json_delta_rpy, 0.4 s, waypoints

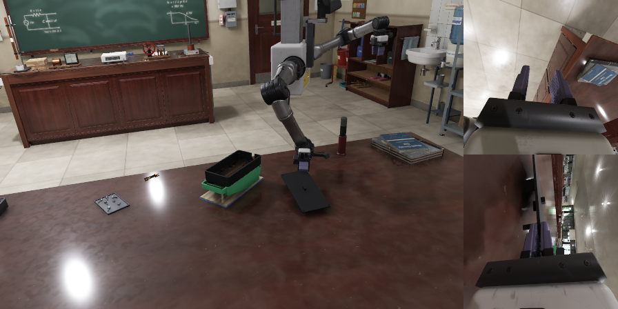R 201 -698 67, 15 -97 -19, 6 -19 98, 5. L 471 301 416, 1 1 -100, 64 -77 0, 39. Base. Camera 427 -2092 779, -34 85 -41, 94 35 -6

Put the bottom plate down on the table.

{"right": {"position": {"x": 0.9, "y": -0.6, "z": -3.0}, "rotation": {"roll": -0.3, "pitch": -0.1, "yaw": 0.0}, "grip": 0.00}, "left": {"position": {"x": -0.2, "y": 0.1, "z": -0.1}, "rotation": {"roll": -0.2, "pitch": 0.0, "yaw": 0.0}}, "base": {"forward": -0.2, "left": 0.4, "turn_left": 0.0}}
